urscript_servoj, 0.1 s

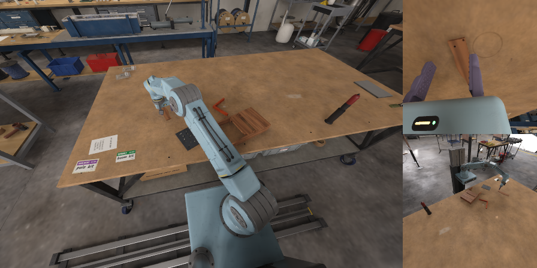R joints -23 61 6 53 -27 78 -14, 679 292 77, -1 0 -100, -34 94 0, 59. Torso joints 455. Base. Camera 13 171 675, 60 -12 -79, -20 -98 0
servoj([-0.4010, 1.0728, 0.0960, 0.9243, -0.4777, 1.3628, -0.2483])
rq_move(48)
set_torso([0.455])
set_base([0.000, 0.000, 0.0000])

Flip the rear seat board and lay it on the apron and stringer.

servoj([-0.4029, 1.0977, 0.0968, 0.9173, -0.4706, 1.3359, -0.2348])
rq_move(47)
set_base([0.000, 0.000, -0.0001])
